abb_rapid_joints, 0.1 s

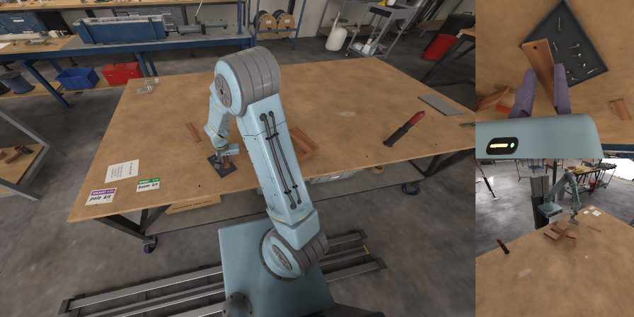R joints -24 33 -4 118 -12 35 19, 472 146 70, 0 -6 -100, 9 99 -6, 25. Torso joints 455. Base. Camera 13 170 675, 60 -12 -79, -20 -98 0
MoveAbsJ [-23.7,32.8,-3.6,118.3,-11.6,35.3,18.8], vmax, fine, tool0;
g_MoveTo 24.6;
Set_torso [455.3];
Set_base [0.0,0.0,0.0];

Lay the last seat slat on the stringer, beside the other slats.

MoveAbsJ [-18.0,31.0,-3.7,121.4,-13.6,33.8,12.6], vmax, fine, tool0;
g_MoveTo 15.9;
